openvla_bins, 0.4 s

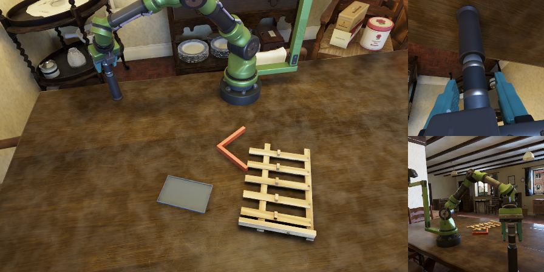R -373 -270 1060, -28 29 92, -79 48 -39, 52. Camera 1508, -4 -67 -74

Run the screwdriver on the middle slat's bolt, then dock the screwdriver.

128 128 128 128 128 128 1
